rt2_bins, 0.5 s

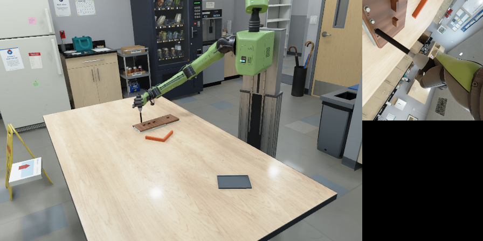R 497 -642 167, 81 -59 -4, 59 81 -2, 0, tips 35 64 103, 20 38 67, 5 37 66, -10 35 60. Base. Camera 1612 734 778, -70 -59 -40, -63 77 -4

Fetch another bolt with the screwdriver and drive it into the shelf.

0 130 133 128 127 128 130 255 128 128 128 128 128 128 128 128 128 128 128 128 128 128 128
